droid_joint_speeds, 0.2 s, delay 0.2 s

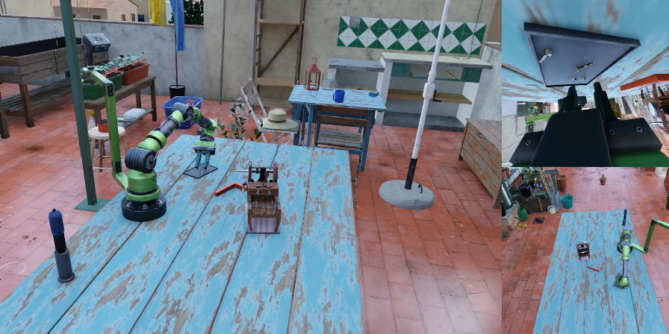R joints -32 65 5 58 -63 134 -58, 358 204 38, -51 -54 -67, 73 -68 0, 30. Camera -461 -1364 811, 53 75 -40, 83 -56 4

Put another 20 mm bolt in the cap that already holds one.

[0.01, 0.07, 0.01, -0.01, 0.04, -0.09, 0.07, 0.87]
